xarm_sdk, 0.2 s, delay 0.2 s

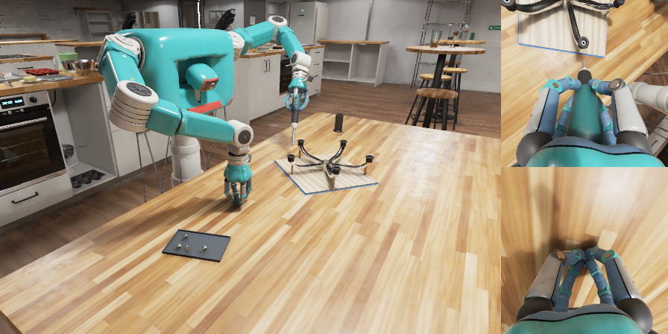R 419 -198 15, 0 -1 -100, 86 -51 0, 6, tips 0 -9 123, 9 0 123, 0 11 123, -10 0 123. L 345 329 184, 20 -48 -85, 18 -84 51, 25, tips 0 16 123, 16 0 122, 0 -22 122, -23 0 123. Base. Camera 930 -890 512, -51 76 -41, 83 56 0
right.set_servo_cartesian([418.7, -198.2, 15.4, -180.0, 0.5, 59.5])
right.set_gripper_position(42)
right.move_thumb(0.0, -9.0, 122.9)
right.move_index(9.4, 0.0, 122.9)
right.move_middle(0.0, 10.7, 123.2)
right.move_ring(-10.3, 0.0, 123.2)
left.set_servo_cartesian([345.0, 328.5, 183.8, 148.9, -4.9, 14.8])
left.set_gripper_position(170)
left.move_thumb(0.0, 16.5, 122.6)
left.move_index(16.1, 0.0, 122.1)
left.move_middle(0.0, -22.1, 122.4)
left.move_ring(-22.7, 0.0, 122.5)
base.move(0.0, 0.0, 0.0)

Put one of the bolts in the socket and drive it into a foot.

right.set_servo_cartesian([418.5, -198.6, 15.6, -180.0, 0.5, 59.4])
right.set_gripper_position(82)
right.move_thumb(0.0, -12.7, 122.9)
right.move_index(13.0, 0.0, 123.2)
right.move_middle(0.0, 14.2, 123.2)
right.move_ring(-13.8, 0.0, 123.5)
left.set_servo_cartesian([343.5, 235.3, 155.4, 137.7, -11.3, 2.2])
left.set_gripper_position(72)
left.move_thumb(-1.0, -3.5, 111.6)
left.move_index(-10.9, -2.0, 104.1)
left.move_middle(-6.0, 8.9, 103.4)
left.move_ring(11.3, -1.0, 100.5)
